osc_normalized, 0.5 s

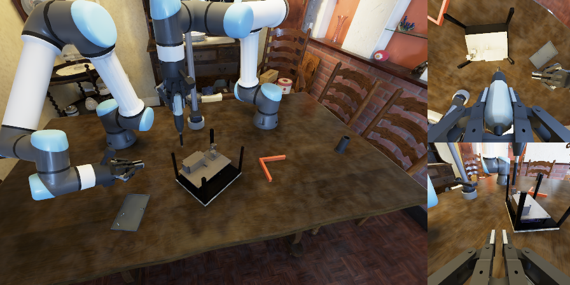R 406 -279 896, -47 81 -36, 87 50 -1, 10. L 358 -93 1117, -1 -2 -100, 50 -87 1, 32. Camera 957 -89 1446, -74 15 -66, 20 98 0

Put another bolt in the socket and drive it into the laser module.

[0.242, -0.175, -0.146, -0.498, -0.282, -0.006, 0.77, 0.088, 0.540, -0.228, -0.031, 0.011, 0.000, 0.47]
